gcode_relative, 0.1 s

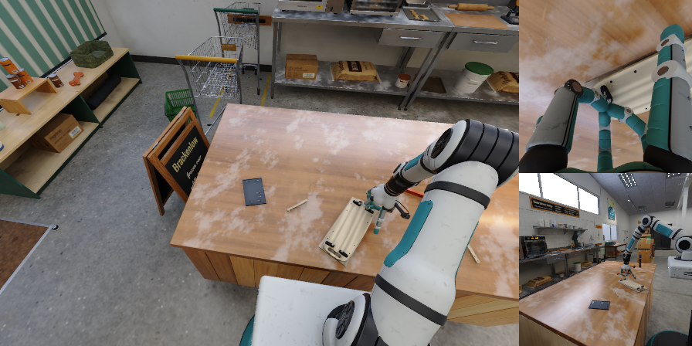R 571 -211 45, 5 7 -100, 35 93 9, 2, tips 0 -8 126, 105 -34 136, 6 7 127, -7 7 128, -103 -33 137. Base. Camera 18 196 900, 61 9 -78, 15 -99 0

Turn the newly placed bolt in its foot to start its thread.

G91 G1 X-0.3 Y-0.7 Z-3.3 A0.2 B0.4 C-0.6 S15.8
M100 (index) 1.4 -0.9 -0.6
M100 (little) -2.0 -0.2 -1.4
